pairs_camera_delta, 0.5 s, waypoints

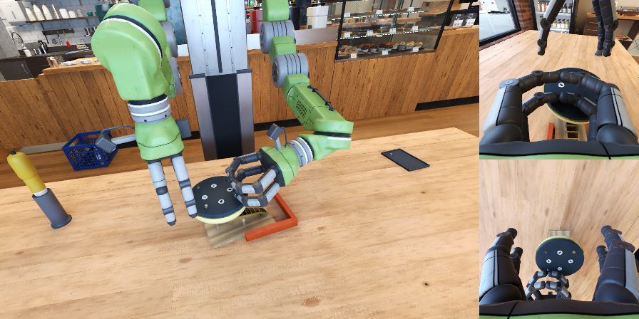R -128 57 438, 7 84 53, -40 -47 79, 126, tips 18 -74 146, 18 74 147, -18 74 147, -18 -74 147. L -18 62 453, -87 47 -15, -39 -47 79, 0, tips 18 8 129, 18 -7 129, -18 -8 130, -18 9 130. Base. Camera 437, -7 -84 -53

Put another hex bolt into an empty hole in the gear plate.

R: position x=+0 y=+0 z=+0 rotation rx=+0.0 ry=+0.1 rz=+0.1 thumb thumb_x=+0 thumb_y=+0 thumb_z=+0 index index_x=+0 index_y=+0 index_z=+0 middle middle_x=+0 middle_y=+0 middle_z=+0 ring ring_x=+0 ring_y=+0 ring_z=+0 | L: grip=+1 thumb thumb_x=+0 thumb_y=+0 thumb_z=+0 index index_x=+0 index_y=+0 index_z=+0 middle middle_x=+0 middle_y=+3 middle_z=-1 ring ring_x=+0 ring_y=-3 ring_z=-1 | base forward=+0 left=+0 turn_left=+0.0
